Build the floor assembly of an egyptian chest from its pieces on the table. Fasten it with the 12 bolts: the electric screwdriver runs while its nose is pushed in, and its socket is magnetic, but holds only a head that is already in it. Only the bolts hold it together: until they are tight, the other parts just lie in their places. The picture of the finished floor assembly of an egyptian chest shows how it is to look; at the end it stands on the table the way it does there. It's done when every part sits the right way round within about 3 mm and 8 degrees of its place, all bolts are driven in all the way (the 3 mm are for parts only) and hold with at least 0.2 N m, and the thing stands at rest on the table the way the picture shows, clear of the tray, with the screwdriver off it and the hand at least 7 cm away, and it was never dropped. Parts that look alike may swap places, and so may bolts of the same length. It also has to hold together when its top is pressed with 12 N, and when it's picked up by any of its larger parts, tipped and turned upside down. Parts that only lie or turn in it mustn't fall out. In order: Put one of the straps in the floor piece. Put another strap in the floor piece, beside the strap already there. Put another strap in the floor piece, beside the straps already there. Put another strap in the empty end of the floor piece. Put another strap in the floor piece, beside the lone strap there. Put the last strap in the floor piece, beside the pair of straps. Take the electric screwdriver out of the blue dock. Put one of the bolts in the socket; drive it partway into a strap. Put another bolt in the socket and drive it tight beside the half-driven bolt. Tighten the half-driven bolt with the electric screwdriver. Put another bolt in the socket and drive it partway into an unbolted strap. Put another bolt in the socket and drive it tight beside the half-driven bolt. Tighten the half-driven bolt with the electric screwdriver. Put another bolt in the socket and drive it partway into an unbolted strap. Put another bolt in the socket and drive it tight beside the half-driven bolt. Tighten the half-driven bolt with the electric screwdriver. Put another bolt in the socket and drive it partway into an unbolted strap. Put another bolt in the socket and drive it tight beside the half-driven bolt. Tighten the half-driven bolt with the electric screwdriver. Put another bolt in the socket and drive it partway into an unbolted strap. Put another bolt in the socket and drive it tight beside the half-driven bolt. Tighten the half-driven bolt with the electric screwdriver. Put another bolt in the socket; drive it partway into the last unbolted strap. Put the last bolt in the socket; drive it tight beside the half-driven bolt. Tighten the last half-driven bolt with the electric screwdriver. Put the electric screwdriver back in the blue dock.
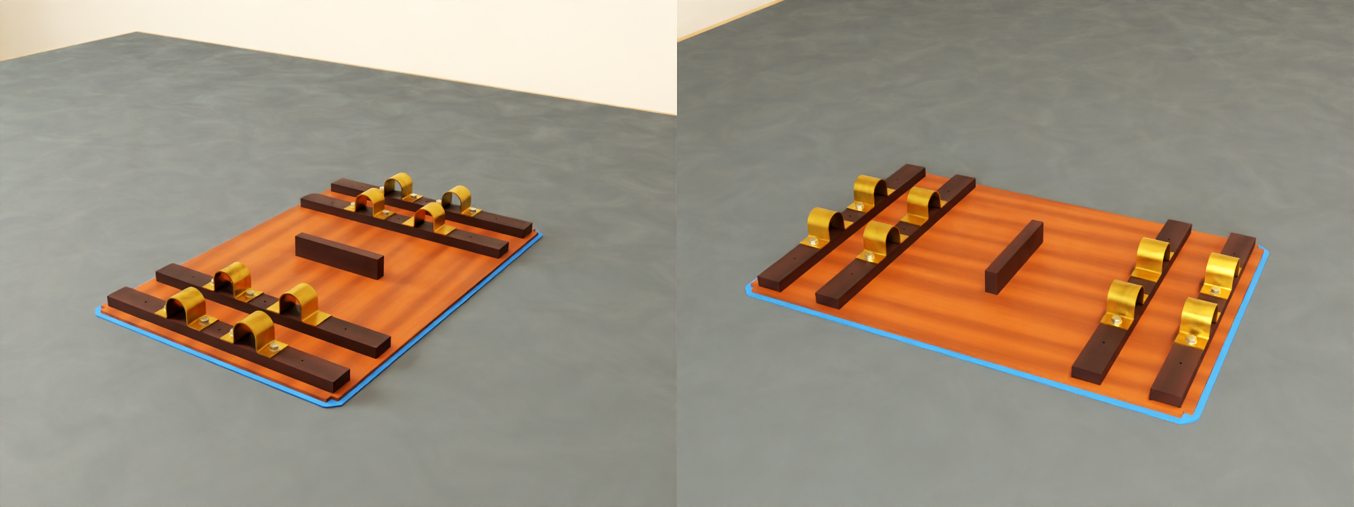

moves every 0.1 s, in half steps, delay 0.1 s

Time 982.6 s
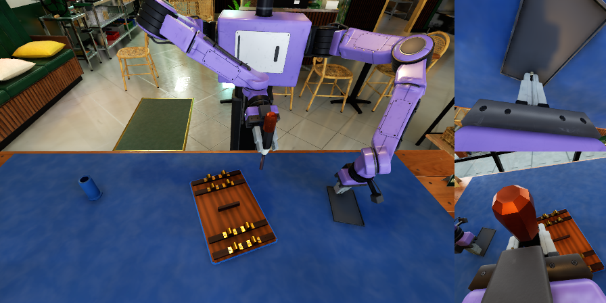C543 R531604363516554417402500481035e452531419 L606658371498597525400500490004e638551413

hold
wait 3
L500500500500500500497
hold
hold
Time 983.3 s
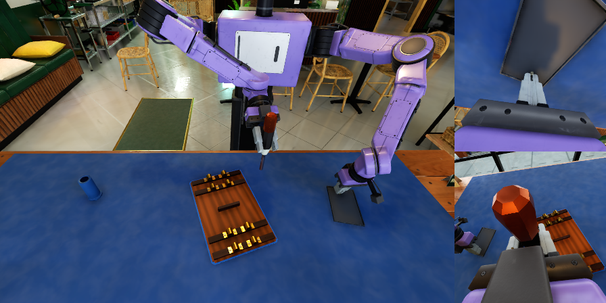C543 R531604363516554417402500482035e452531419 L606658371498597525400500490002e638551413

L501498501
L501494501
L500486500500500500509
L499480501
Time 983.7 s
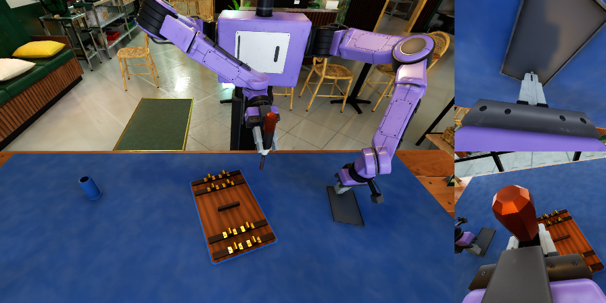C543 R531604363516554417402500482035e452531419 L606658371498597525400500490002e638551414

L499484501500500500509
L500490503501500501509
hold
L501498499500500500509
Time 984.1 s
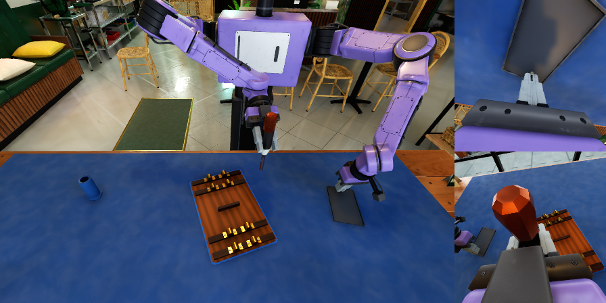C543 R531604363516554417402500482035e452531419 L606656372497597525400500490003e639550414

hold
L500500500
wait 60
L500498500
L500486500
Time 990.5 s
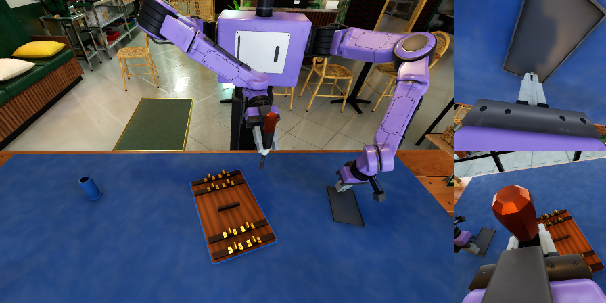C543 R531604363516554417402500482035e452531419 L606656371497597525400500490003e639550414

L500470500
L484456504493506507500
L466450511483512514500
L439452515470524524500
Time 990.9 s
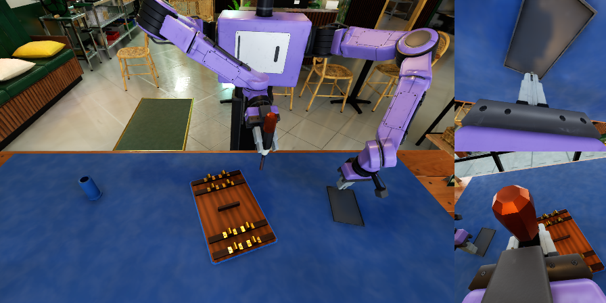C543 R531604363516554417402500481035e452531419 L604650372495598521400496493003e642546417

L418458516456532532500
L402464518447538535500
L394464517442540535500
L391462517439540532500
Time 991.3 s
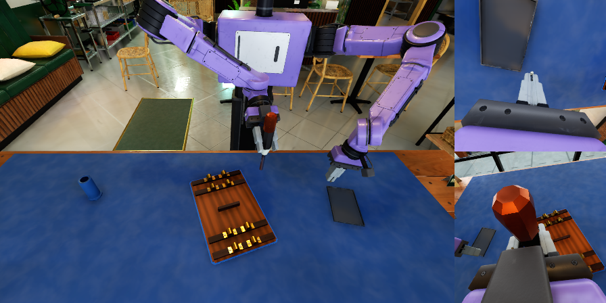C543 R531604363516554417402500481035e452531419 L589643374479598496403480517003e650545426

L391460520438540531500
L394462520436538529500
L401464519438538528500
L409470516443538528500
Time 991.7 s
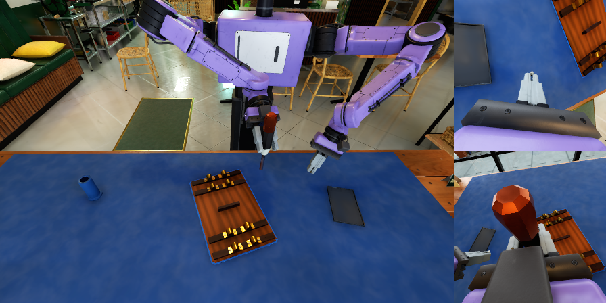C543 R531604363516554417402500481035e452531419 L571637376460586468414478546003e655547432

L419478512449540528500
L432490505454540531500
L443498500462542532500
L456508495467542535500
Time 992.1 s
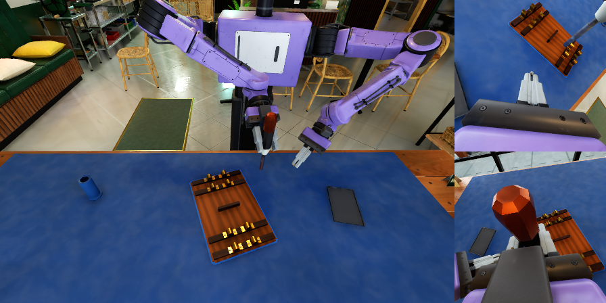C543 R531604363516554417402500481035e452531419 L558634377438567458432481570003e657554433

L466514494470542538500
L473518490471542539500
L477520488470540541500
L480518489469538542500
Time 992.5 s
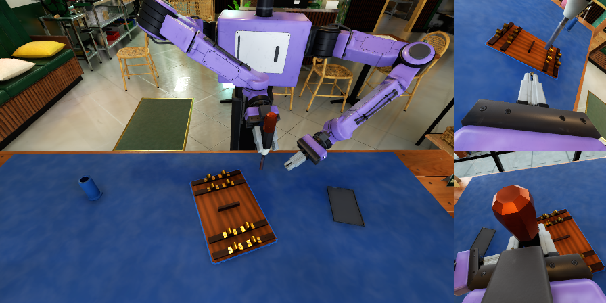C543 R531604363516554417402500481035e452531419 L552636375416544467456482588003e656563432

L482518487467534544500
L479516487467528544500
L473514487469524542500
L466510488473516535500
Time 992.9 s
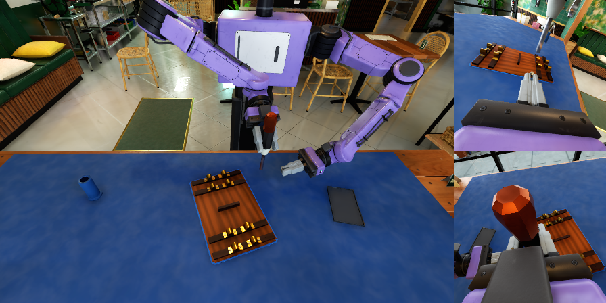C543 R531604363515554417402500482035e452531419 L548639373404516478477492597003e650575427

L458506488477512528500
L446502488486506520500
L438498488490504513500
L432496488
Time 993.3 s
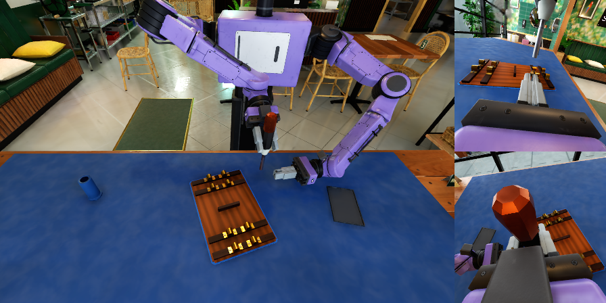C543 R531604363515554417402500482035e452531419 L540639370401500483483499599003e642583422

L434496490
L445496492
L459498495
L477498497
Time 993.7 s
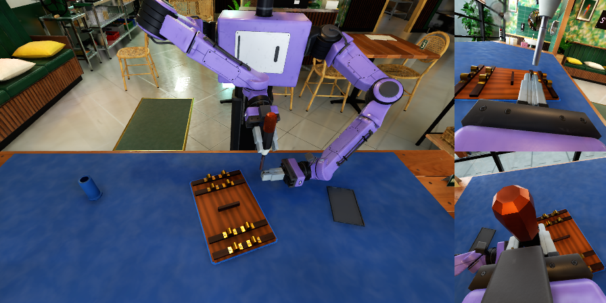C543 R531604363516554417402500482035e452531419 L530639369401499483483500599003e637585419

L489498500
hold
hold
hold
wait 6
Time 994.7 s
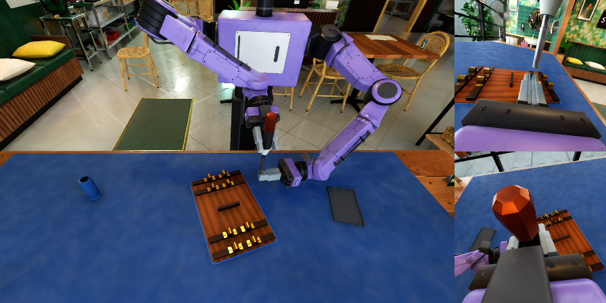C543 R531604363516554417402500482035e452531419 L528639368401499483483500599003e636586418

L500498500
L499496499
L499492499
L499490499
L500488500
L500488500
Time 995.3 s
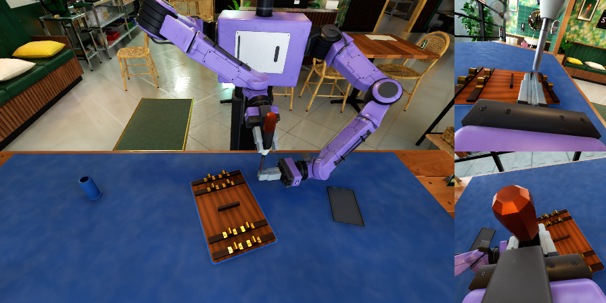C543 R531604363516554417402500482035e452531419 L528637368401499483483500599003e636585418

L501490501
L501492501
L501492501
L501492501
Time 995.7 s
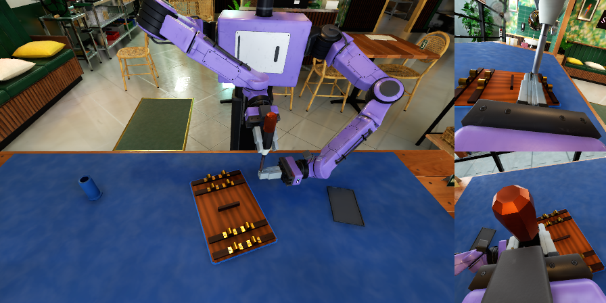C543 R531604363516554417402500481035e452531419 L529636368401499483483500599003e637584418

L504492501500500500509
hold
L504494501
hold
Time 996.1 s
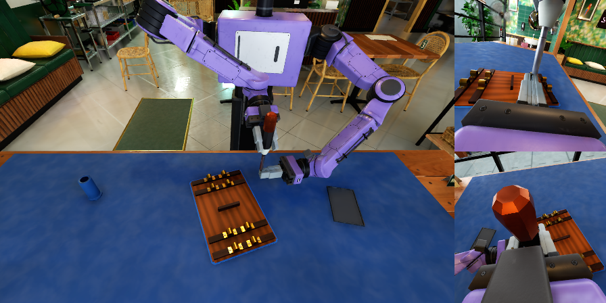C543 R531604363516554417402500481035e452531419 L529635368401500483483500599003e638583419

hold
L501498501
L501500501
L501504501
L500506503
L497504508
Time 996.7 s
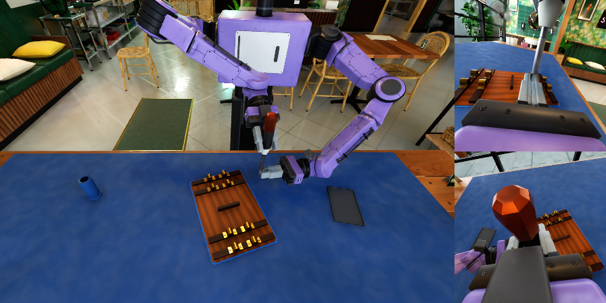C543 R531604363516554417402500482035e452531419 L529636368401499483483500599003e638584419

L497504508
hold
L500500503
hold
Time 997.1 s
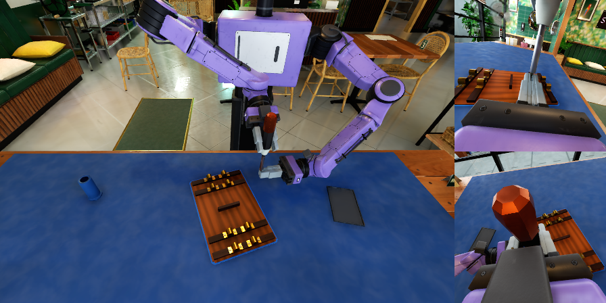C543 R531604363515554417402500482035e452531419 L529636369401499483483500599003e638584419

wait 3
L499498501500500500490
L497498500
hold
L499496499
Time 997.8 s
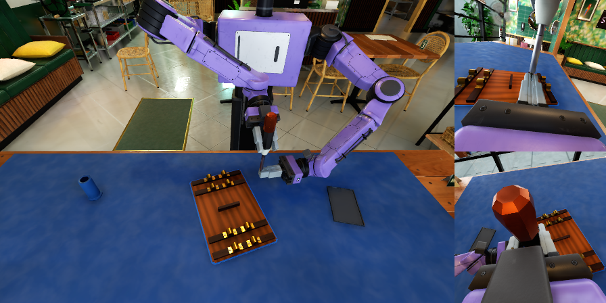C543 R531604363516554417402500482035e452531419 L529636369401499483483500599002e638584419

L500494500
L500492500
L500490503
L499488501
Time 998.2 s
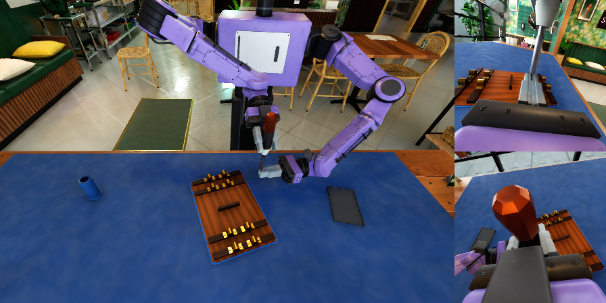C543 R531604363516554417402500481035e452531419 L529635369401500483483500599002e638583419

L499486501
L500484500
L500486500
L500486500
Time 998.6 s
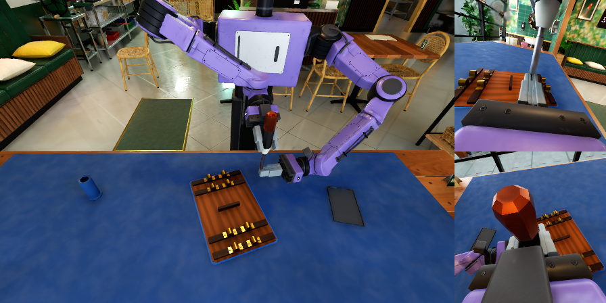C543 R531603363516553417402500481035e452531419 L529634369401500483483500599002e639582419

hold
hold
hold
hold
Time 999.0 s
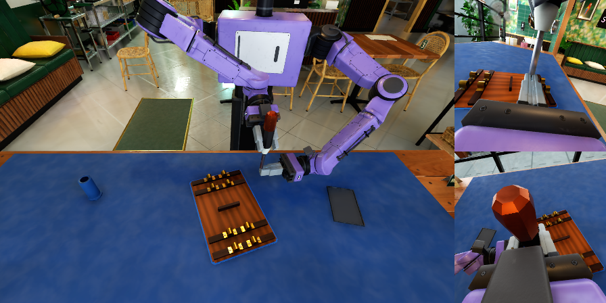C543 R531603363516553417402500481035e452531419 L529633369401500483483500599002e639582419

L499498501
L499506501
L499508501
L500506500500500503500
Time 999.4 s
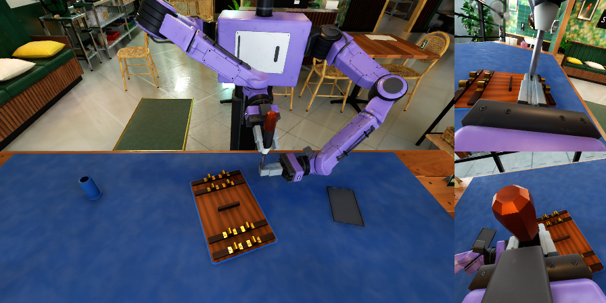C543 R531603363516554417402500481035e452531419 L529634369401500483483500599002e639583419

hold
hold
hold
hold
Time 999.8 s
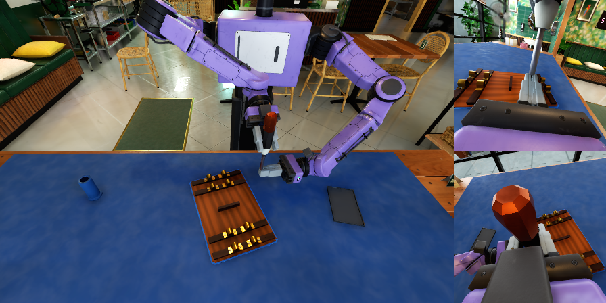C543 R531604363516553417402500482035e452531419 L529635369401499483483500599001e638583419

hold
hold
hold
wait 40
L500498500499500501514
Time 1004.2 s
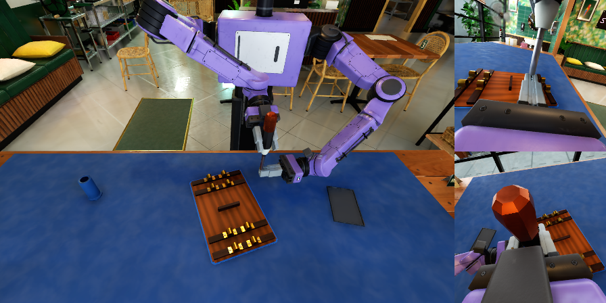C543 R531604363516553417402500482035e452531419 L529635369401499483483500599001e638583419

L500498500500500500509
L500500503500500500500
hold
hold
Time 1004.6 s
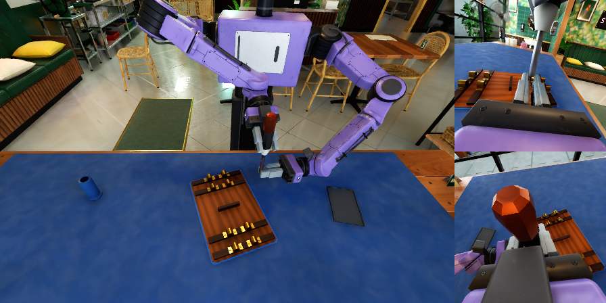C543 R531604363516554417402500482035e452531419 L529634369401499483483500599011e638583419

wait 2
L501502501
L504506501
R500496500 L510510501
R501494501 L517512503
R497492503500498500500 L527512504
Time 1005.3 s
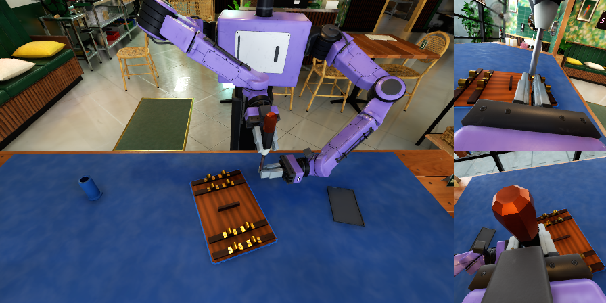C543 R531604363516554417402500482035e452531419 L530635369401499483483500599010e639584419

R493492507500496500500 L540510506
R479498510503490500500 L547508510
R464508518504482501500 L548506515501500496500
R449518525506474503500 L530506516502500487500
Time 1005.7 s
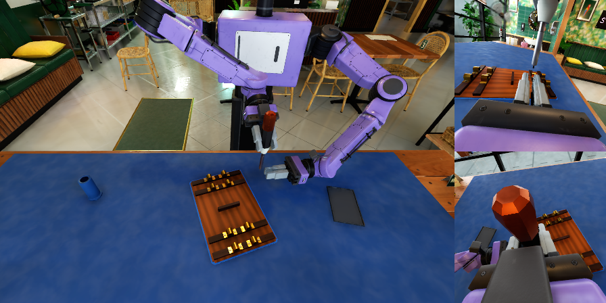C543 R529604364518554418402500478035e447531421 L537637371401499483483500599010e642582422

R439526532506468503500 L503508517503500480500
R435528533504464501500 L466510520504502470500
R433530535503462500500e392534567 L435512522507500462500
R432532533503464500500 L419514523507500456500
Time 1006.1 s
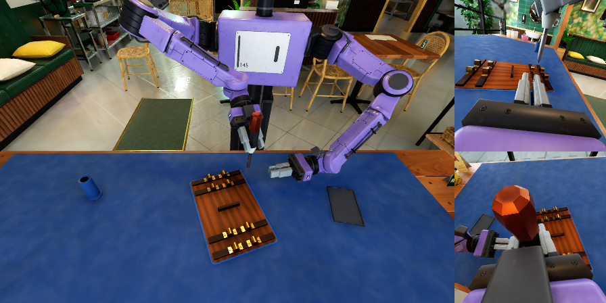C543 R520608369532557424408499460035e429535430 L536639373402512483483500599010e643578421

R432532533501464499500 L415518525506500455497
R432530533500464497500 L425522523506500458500
R435528536497464497500 L435524519505500465500
R442530535496468496500 L446530514504500473500
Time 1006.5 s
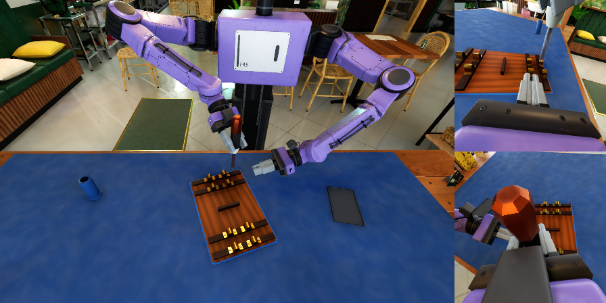C543 R508614374548557434419500441035e414541444 L522642377408536484483500599005e636573413

R455534528496474496500 L455534508503500483500
R469542517497482497500 L465536501501500490500
R482544510499490499500 L473536498
R491540506 L483532497
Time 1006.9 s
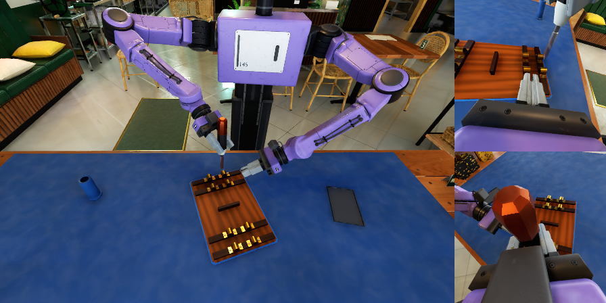C543 R501620378559554440429500430035e408548452 L515648378412546485483500599005e628575410

R497530503 L489524497
R499518501 L493514499
L497506500
hold
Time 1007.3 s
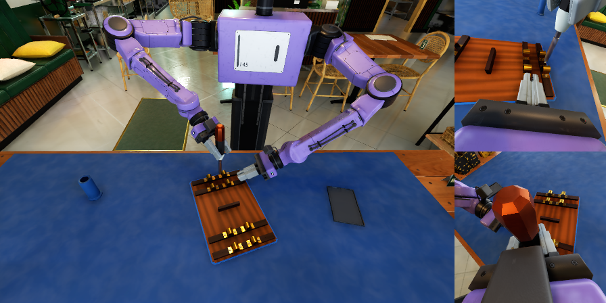C543 R500625379560554441429500429035e407551452 L513652378412546485483500599005e626578409

hold
hold
hold
hold
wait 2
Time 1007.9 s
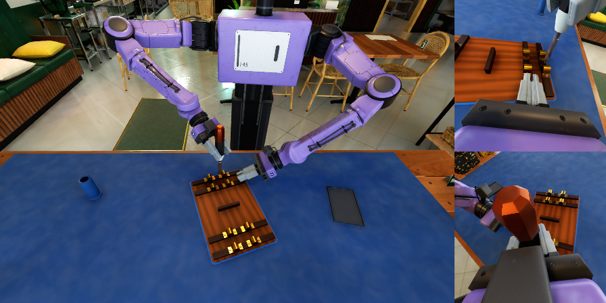C543 R500625379560554441429500429035e407551452 L513652378412546485483500599005e626578409

L500500500
hold
hold
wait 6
R501500501
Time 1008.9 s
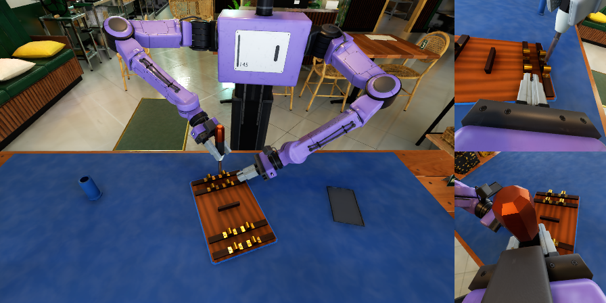C543 R500625379560554441429500429035e407551452 L513652378412546485483500599005e626578409

R501502501
R501506501
R501508501
R500508503e497516503
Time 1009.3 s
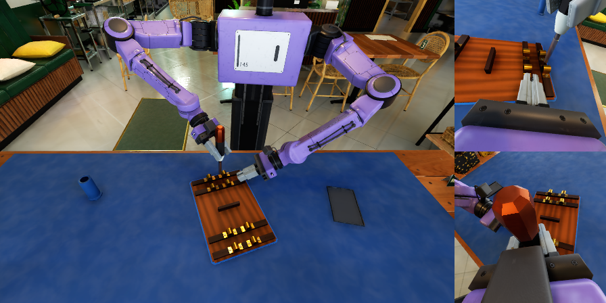C543 R500626379560554441429500429035e407552452 L513652378413546485483500599005e626578409

R499506501 Le501502499
R499506501
R499508501
R500504500
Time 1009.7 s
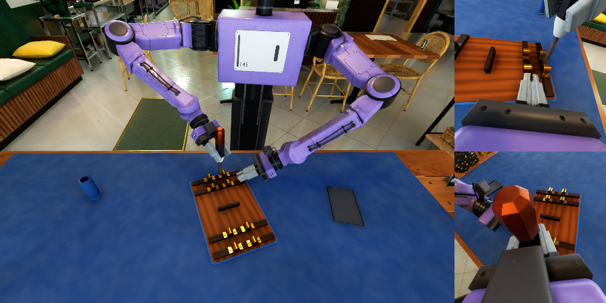C543 R500628379560554441429500429035e407555452 L513653378413546485483500599005e626578409

R499504501
R500504503
R500504503
hold
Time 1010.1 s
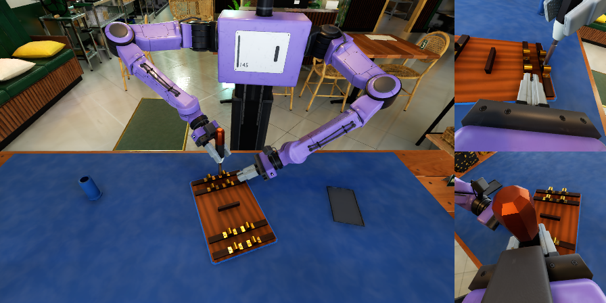C543 R500629379560554441429500429035e407556452 L513652378413546485483500599005e626578409

hold
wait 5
R500500500
R500502500
R500504500
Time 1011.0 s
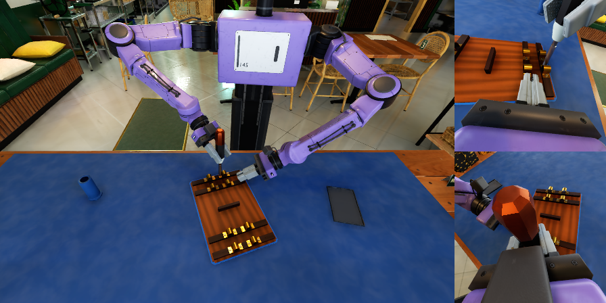C543 R500629379560554441429500429035e407556452 L513652378412546485483500599005e626578409

hold
hold
R501502499
hold
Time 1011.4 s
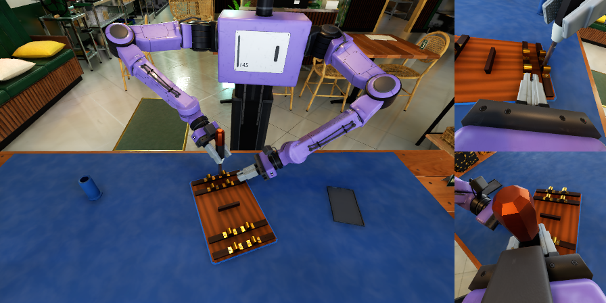C543 R500629379560554441429500429035e407556452 L513652378412546485483500599005e626578409

R503502497
R503502497
hold
R503500497
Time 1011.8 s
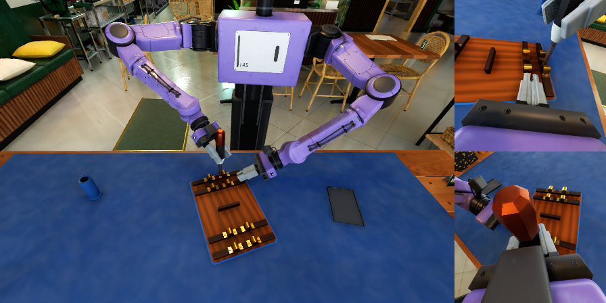C543 R500630379559555441429500429035e407556451 L513652378412546485483500599005e626578409

hold
hold
hold
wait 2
R500500500
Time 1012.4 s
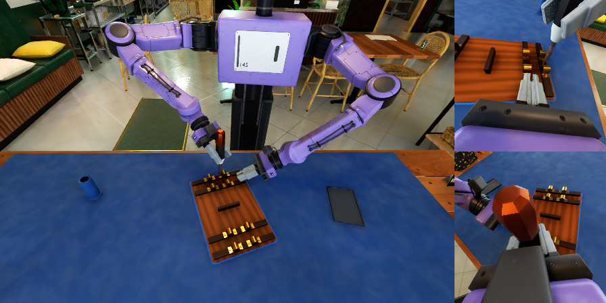C543 R500630379559555441429500429035e408555451 L513652378413546485483500599005e626578409

R499500504
R499500507
hold
R500502506
